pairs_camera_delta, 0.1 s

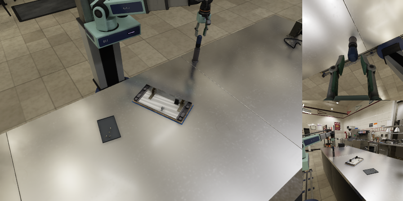R 318 -431 1285, 1 67 74, -99 11 -9, 42. Base. Camera 1647, -1 -67 -74

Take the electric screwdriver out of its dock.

position x=+0 y=+23 z=+27 rotation rx=+0.0 ry=-0.3 rz=-0.4
